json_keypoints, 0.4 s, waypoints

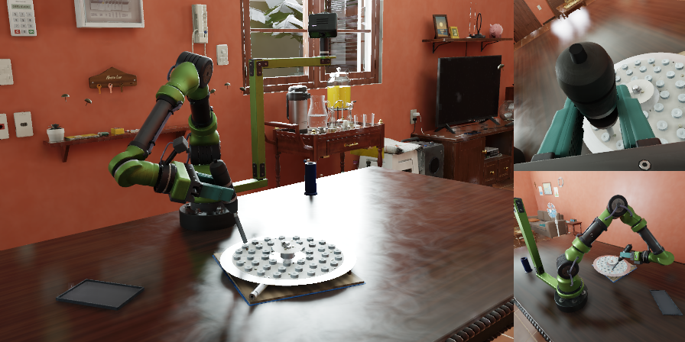R 318 -155 944, 28 91 -31, 91 -36 -23, 36. Camera 1256 -786 1228, -77 60 -21, 62 79 -3
{"arm": {"points": [284.4, -263.8, 981.1, 292.1, -144.7, 950.3, 343.0, -164.7, 937.1]}}

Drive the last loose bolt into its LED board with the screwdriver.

{"arm": {"points": [279.4, -287.1, 953.3, 300.4, -168.0, 935.6, 340.1, -186.4, 919.8]}}
